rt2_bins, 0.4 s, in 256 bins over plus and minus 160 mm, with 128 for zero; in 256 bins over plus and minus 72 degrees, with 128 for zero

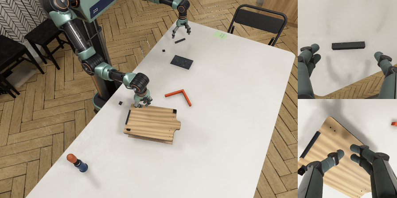R 534 -281 146, -6 10 -99, 46 89 6, 12, tips 0 -15 146, 12 14 146, -12 14 147. L 410 460 69, 0 1 -100, -61 -79 -1, 114, tips 0 66 146, 12 -65 147, -12 -65 146. Base. Camera 913 -745 1088, -33 45 -83, 85 52 -5

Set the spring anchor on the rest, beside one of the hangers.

0 128 128 128 128 128 128 230 128 128 128 128 128 128 128 128 128 128 126 128 128 128 128 25 128 128 128 128 128 128 128 128 128 128 128 128
